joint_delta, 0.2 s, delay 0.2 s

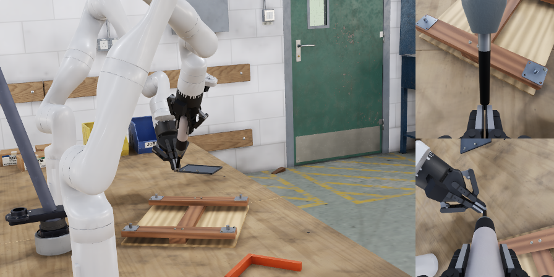R joints 17 28 -32 94 -17 37 7, 411 130 263, 1 58 -81, 62 -64 -45, 32. L joints -36 36 -21 120 -37 45 139, 411 267 113, 1 -64 -77, -100 0 -1, 2. Camera -75 -1509 584, 31 93 -21, 94 -33 -5

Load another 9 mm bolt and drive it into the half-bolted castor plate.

R497501496499504501514468 L501498500501498500498498
